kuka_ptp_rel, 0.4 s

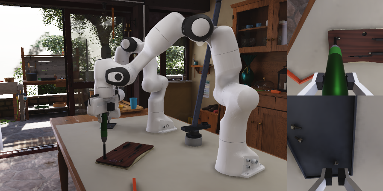R joints -57 19 5 153 -13 8 86, 322 -667 30, 1 -1 -100, 81 -59 1, 9. L joints 16 15 19 119 -5 46 -15, 548 27 219, 2 -4 -100, -79 -61 0, 33. Camera 863 1145 487, -42 -90 -14, -90 43 -1

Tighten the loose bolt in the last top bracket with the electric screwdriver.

R: PTP_REL {A1 3.16, A2 -0.16, A3 -2.09, A4 0.38, A5 6.27, A6 -0.44, A7 10.70}
R: GRIP(9.5)
L: GRIP(0.0)
